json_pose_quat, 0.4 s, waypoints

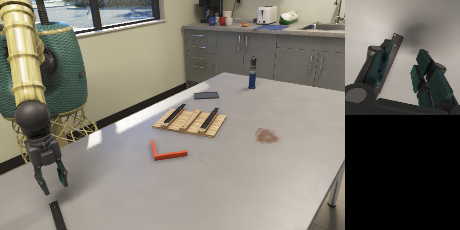R 467 -790 847, 0 1 -100, 68 73 0, 44. Base. Camera 975 -1404 1374, -17 89 -42, 99 16 -6
{"arm": {"position": [0.467, -0.790, 0.847], "rotation": [0.002, -0.365, -0.931, -0.003], "gripper": 0.044}, "base": [0.000, 0.000, 0.000]}

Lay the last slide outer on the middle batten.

{"arm": {"position": [0.458, -0.807, 0.789], "rotation": [-0.003, -0.418, -0.908, -0.001]}}
